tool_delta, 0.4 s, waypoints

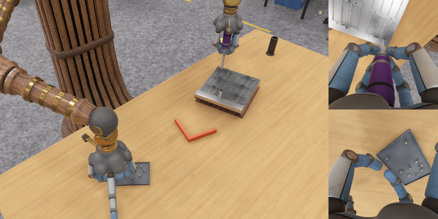R -169 836 553, -1 100 0, 99 1 14, 13, tips 0 -16 163, 145 0 159, 0 16 162, -146 0 157. L 287 694 1178, 1 100 -3, -82 -1 -57, 20, tips 0 21 177, 23 0 178, 1 -19 177, -17 0 178. Base. Camera 1630, 0 68 74, 100 0 0

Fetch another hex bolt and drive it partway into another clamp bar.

R500500500500500500501t500501500i502500498m500500500r500500500 L499498501500500500485t503482490i464503475m504523485r516498491 B500500500
